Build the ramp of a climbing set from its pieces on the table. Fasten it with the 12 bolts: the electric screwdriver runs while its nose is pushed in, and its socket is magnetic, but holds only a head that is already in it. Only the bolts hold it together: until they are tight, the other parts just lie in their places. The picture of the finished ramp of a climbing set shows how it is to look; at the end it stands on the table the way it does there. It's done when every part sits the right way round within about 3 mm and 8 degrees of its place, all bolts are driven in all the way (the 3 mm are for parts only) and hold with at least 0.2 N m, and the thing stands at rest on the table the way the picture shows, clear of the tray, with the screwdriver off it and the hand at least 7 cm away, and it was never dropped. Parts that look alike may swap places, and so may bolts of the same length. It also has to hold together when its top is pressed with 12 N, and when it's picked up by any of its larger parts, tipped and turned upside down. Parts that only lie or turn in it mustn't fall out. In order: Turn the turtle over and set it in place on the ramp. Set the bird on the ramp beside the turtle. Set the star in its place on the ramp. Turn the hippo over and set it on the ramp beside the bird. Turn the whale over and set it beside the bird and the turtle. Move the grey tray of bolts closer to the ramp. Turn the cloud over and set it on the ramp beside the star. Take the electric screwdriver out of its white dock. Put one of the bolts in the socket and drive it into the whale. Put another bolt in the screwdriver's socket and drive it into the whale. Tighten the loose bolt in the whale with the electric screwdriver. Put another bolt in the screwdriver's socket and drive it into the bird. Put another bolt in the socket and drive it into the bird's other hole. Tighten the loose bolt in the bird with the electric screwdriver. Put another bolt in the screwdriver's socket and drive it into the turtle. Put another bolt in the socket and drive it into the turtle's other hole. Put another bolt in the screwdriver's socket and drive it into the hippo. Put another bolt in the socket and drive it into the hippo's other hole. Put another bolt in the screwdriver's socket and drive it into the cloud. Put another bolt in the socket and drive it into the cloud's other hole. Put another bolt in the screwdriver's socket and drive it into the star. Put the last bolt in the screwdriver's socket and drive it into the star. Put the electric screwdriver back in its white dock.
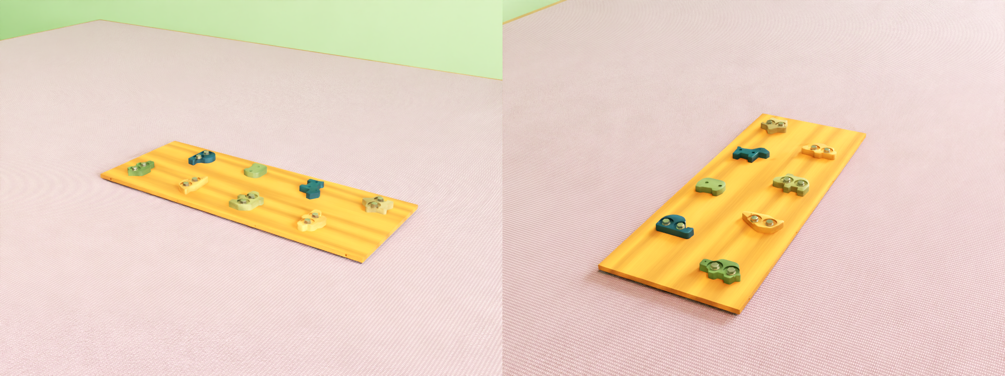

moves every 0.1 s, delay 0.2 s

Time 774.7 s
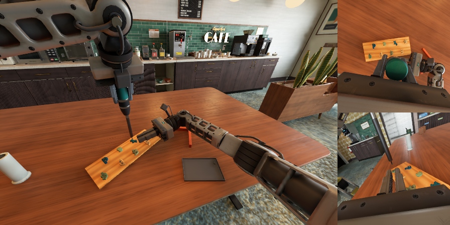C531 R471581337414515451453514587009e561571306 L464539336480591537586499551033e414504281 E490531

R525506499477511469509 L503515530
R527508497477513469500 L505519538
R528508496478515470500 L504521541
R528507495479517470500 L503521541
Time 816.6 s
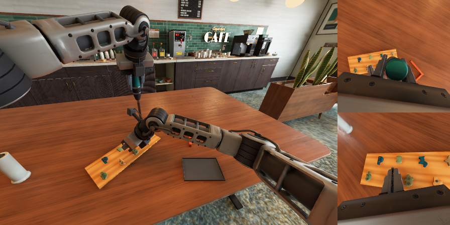C531 R455592334431571513531513594003e559566309 L466539364479590537587499550033e437507289 E490531

R528489478499474521500 L497501467e474492490
R531487497500476522500 L497501468
R523488516501478523500 L498500470
R512490528501480523500 L499501472
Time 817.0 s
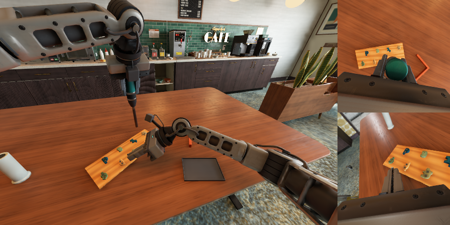C531 R466588322414547481487517598003e576574301 L465539350479590537587500550033e424505285 E490531

R504491530501482522500 L499501476
R498493525501486520500 L499501481
R493495518501490516500 L499501486
R490499506500495508500 L500500493
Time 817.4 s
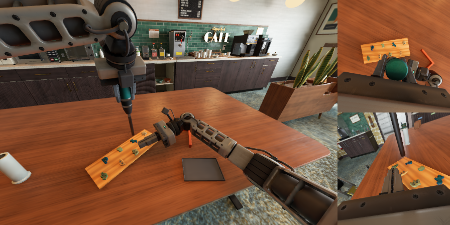C531 R471584333412518456456505590003e567578300 L465539338479591537587500550033e416503281 E490531

R489501497
R494502496
hold
hold
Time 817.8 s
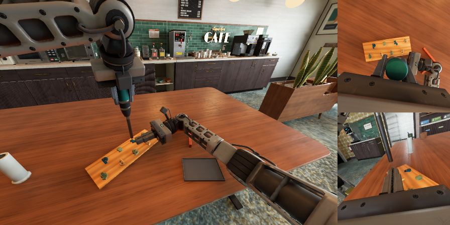C531 R467583335414508450450500586003e555577303 L465540335479591536587500550033e414503280 E490531

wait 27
R499499500
R497497498
R495495497
R495495497 L500499499
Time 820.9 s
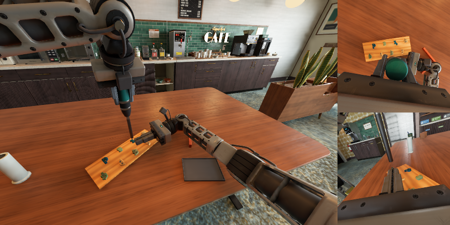C531 R467583335414508450450500587003e555577303 L465540336479591536587500550033e414503280 E490531

R496494498
R498494499
R500494499
R500493500
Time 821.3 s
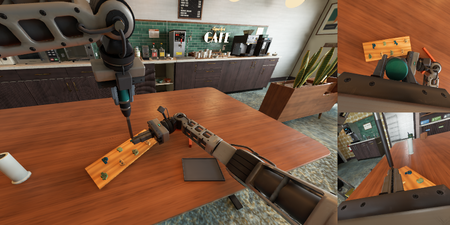C531 R465581334414509450450500587003e555577303 L465540335479591536587500550033e414503280 E490531

R500493500
R500492500
R500493500
R500494500
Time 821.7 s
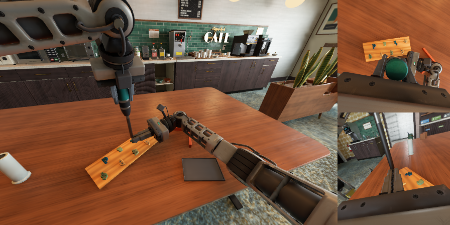C531 R465579334414509450450501587003e556576303 L465539335479591537587500550033e414503280 E490531

L500504500499500500500
hold
hold
hold
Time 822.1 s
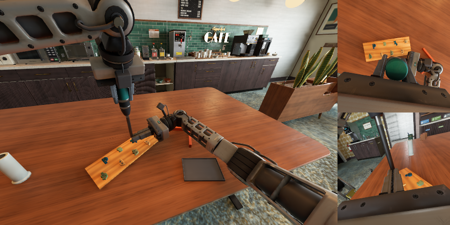C531 R465578334414509450450500587003e556576303 L464538335479591536586500550033e415502280 E490531

R500498500500499501508
hold
hold
hold
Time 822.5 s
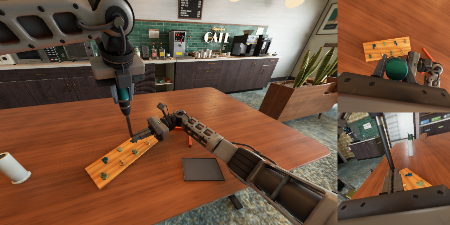C531 R465578334414509450450500586003e556576303 L464539335479591536586500551033e415502280 E490531

hold
hold
hold
hold
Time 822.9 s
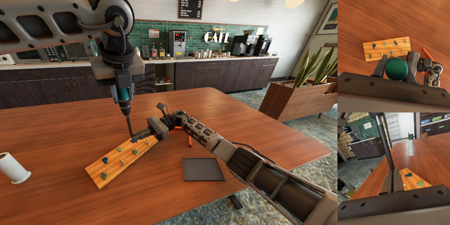C531 R465578334414509450450500586003e556576303 L464538336479591536586500551033e415502280 E490531

hold
hold
hold
hold
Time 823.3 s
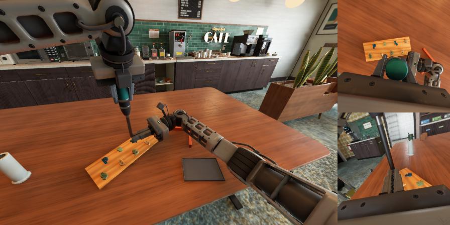C531 R465578334414510450450500586003e556576303 L465539335479591536586500551033e415502280 E490531

hold
hold
hold
hold
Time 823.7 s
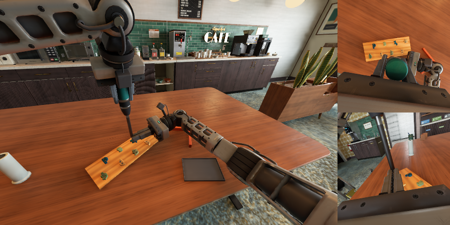C531 R465578334414509450450500586003e556576303 L464538335479591536586500550033e415502280 E490531

hold
hold
hold
hold
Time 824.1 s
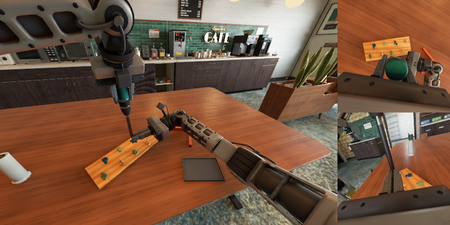C531 R465578334414509450450500586003e556576303 L464538335479591536586500550033e415502280 E490531

hold
hold
hold
hold
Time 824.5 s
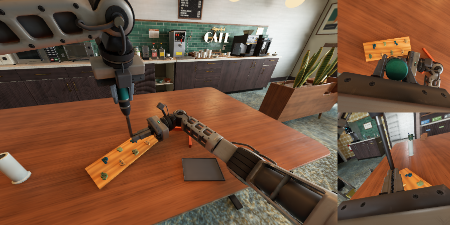C531 R465578334414509450449500586003e556576304 L465539335479591536586500550033e415502280 E490531

hold
hold
hold
hold
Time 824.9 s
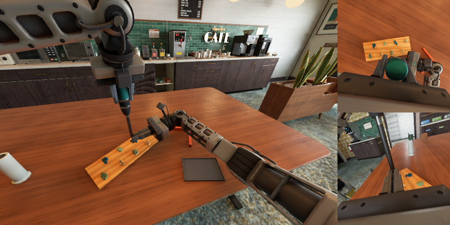C531 R465578334414509450450500586003e556576303 L465539335479591536586500550033e415502280 E490531

hold
hold
hold
hold
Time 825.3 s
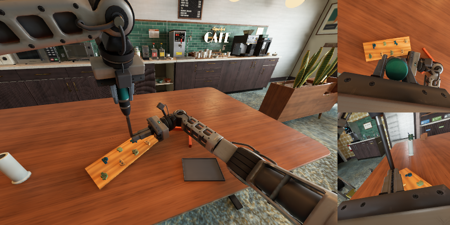C531 R465577334414509450450500586003e556576303 L464539335479591536586500551033e415502280 E490531

hold
hold
hold
hold
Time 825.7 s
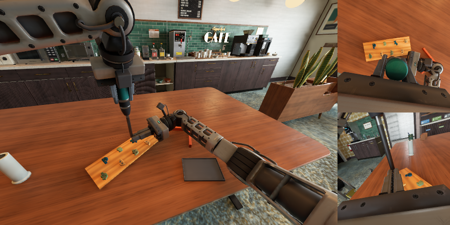C531 R465578334414509450449500586003e556575304 L465539335479591536586500550033e415502280 E490531

hold
hold
hold
hold
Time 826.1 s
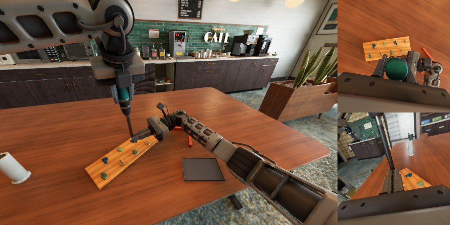C531 R465578334414509450449500586003e555576303 L465539335479591536586499550033e415502280 E490531

hold
hold
hold
hold
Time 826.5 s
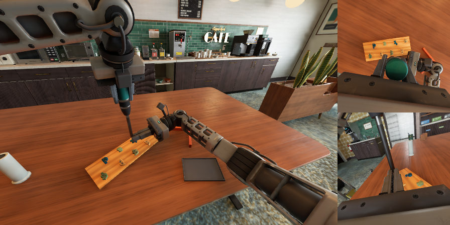C531 R465578334414509450450500586003e556576303 L465539335479591536586500550033e415502280 E490531

hold
hold
hold
hold
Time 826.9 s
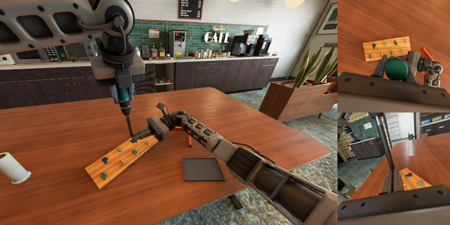C531 R465578334414509450449500586003e555576303 L465539335479591537586500550033e415502280 E490531

hold
hold
hold
hold
